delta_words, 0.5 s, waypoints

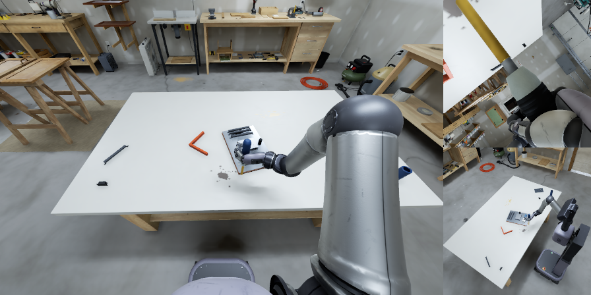R 78 475 405, -40 7 92, -90 18 -40, 0, tips 14 54 99, 18 60 104, 4 32 102, -10 43 101. Base. Head 0 50. Camera 1436, 0 76 65, 100 0 0

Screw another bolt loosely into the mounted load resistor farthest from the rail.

R right 0 tipaway 0t502515491i500493499m500497498r500501500 B523443500
